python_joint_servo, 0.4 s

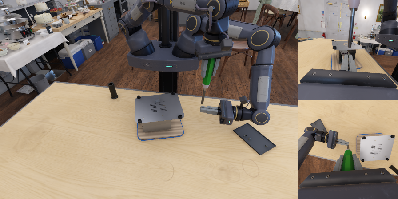R joints -51 76 -3 30 -10 89 31, 462 258 325, 0 0 -100, 36 -93 0, 27. L joints 47 75 11 64 37 95 35, 461 266 130, 0 -100 0, -100 0 0, 2. Torso joints 594. Camera 1000 199 657, -71 -25 -66, -26 96 -8
right.servo_j([-0.896, 1.320, -0.047, 0.530, -0.177, 1.559, 0.538])
right.gripper.move(0.027)
left.servo_j([0.826, 1.302, 0.183, 1.119, 0.641, 1.662, 0.605])
left.gripper.move(0.002)
torso.move(0.594)

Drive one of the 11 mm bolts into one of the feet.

right.servo_j([-0.893, 1.326, -0.047, 0.579, -0.178, 1.504, 0.544])
right.gripper.move(0.000)
left.gripper.move(0.000)
